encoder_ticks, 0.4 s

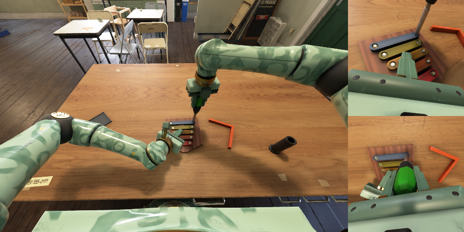R joints 103 29 -96 96 122 -101 88, 512 -110 169, 2 1 -100, 18 -98 0, 34. L joints 74 22 -115 115 7 -75 -62, 446 -35 39, 71 -50 -50, -57 -82 0, 0. Torso joints 275. Base. Camera 165 -1 542, 60 -1 -80, -1 -100 0
3215,2373,951,3139,3436,899,3054,34,2886,2299,738,3353,2126,1191,1341,0,275,0,0,2048

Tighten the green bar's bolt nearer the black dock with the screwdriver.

3235,2374,951,3149,3459,887,3066,0,2885,2299,737,3351,2129,1194,1341,0,275,0,0,2048
